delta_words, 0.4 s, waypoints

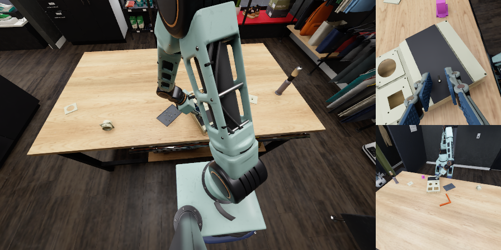R 80 584 412, 60 79 11, 19 -1 -98, 28. Base. Camera 1428, 0 87 50, 100 0 0

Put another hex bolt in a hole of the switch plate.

R left 7 up 1 tipaway 7 ccw 1 tipright 33 open 3
